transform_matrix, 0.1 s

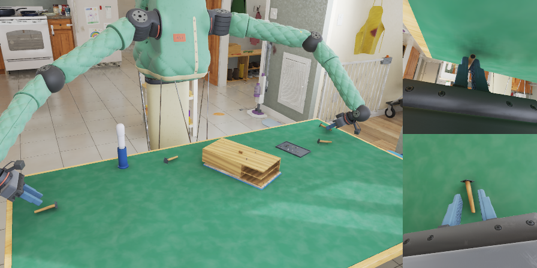R 711 -826 59, 6 67 -74, 100 -8 0, 30. L 604 686 25, -75 -15 -65, 20 -98 -1, 8. Base. Camera 1829 -773 766, -81 42 -42, 45 89 2
right matrix: 0.062 0.997 0.055 0.711 0.737 -0.083 0.671 -0.826 0.673 -0.001 -0.740 0.059; gripper: 0.030
left matrix: 0.632 0.200 -0.749 0.604 0.134 -0.980 -0.149 0.686 -0.763 -0.006 -0.646 0.025; gripper: 0.008
base: 0.000 0.000 0.000

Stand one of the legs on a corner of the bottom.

right matrix: 0.062 0.996 0.056 0.711 0.739 -0.084 0.669 -0.826 0.671 -0.001 -0.741 0.059
left matrix: 0.652 0.190 -0.735 0.604 0.103 -0.981 -0.163 0.677 -0.752 0.031 -0.659 0.042; gripper: 0.000
